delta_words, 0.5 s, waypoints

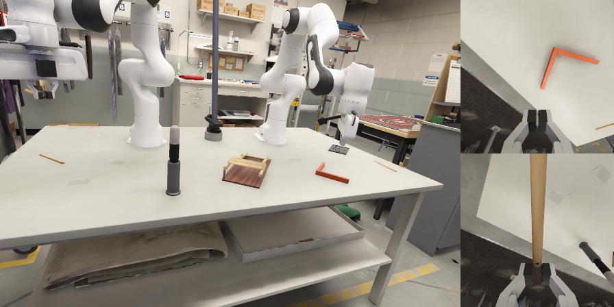R -449 113 627, 0 100 0, 62 0 78, 10. L 455 234 913, 0 100 0, 29 0 96, 3. Camera 406, 3 33 94, 100 -10 0

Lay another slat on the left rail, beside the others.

R right 178 up 6 away 57 ccw 6 close 3 L right 0 tipaway 0 open 4
